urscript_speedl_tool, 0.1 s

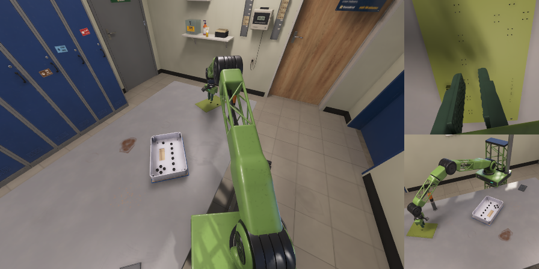R 75 692 1103, 0 100 0, -74 0 67, 20. Base. Head -4 46. Camera 745, 0 72 69, 100 0 0

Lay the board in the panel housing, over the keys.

speedl(in_tool([-0.069, 0.049, 0.005, 0.05, 0.05, 0.50]), a=5)
rq_move(205)
set_base([0.000, 0.000, 0.00])
set_head([0.00, 0.00])
